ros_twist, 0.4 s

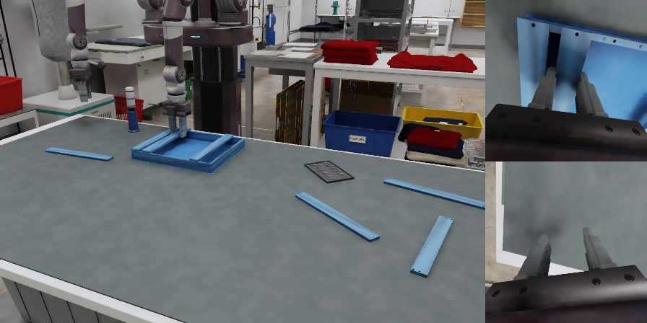R 382 -331 136, 0 0 -100, 87 50 0, 50. L 390 113 41, 0 0 -100, 0 100 0, 32. Base. Camera 1643 933 532, -85 -37 -38, -40 92 0

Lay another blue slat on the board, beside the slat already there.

right_twist: {linear: {x: 0.000, y: 0.000, z: 0.000}, angular: {x: 0.00, y: 0.00, z: 0.00}}
right_gripper: {position: 0.050}
left_twist: {linear: {x: -0.001, y: 0.000, z: -0.008}, angular: {x: 0.00, y: 0.00, z: 0.00}}
left_gripper: {position: 0.022}
cmd_vel: {linear: {x: 0.000, y: 0.000}, angular: {z: 0.000}}
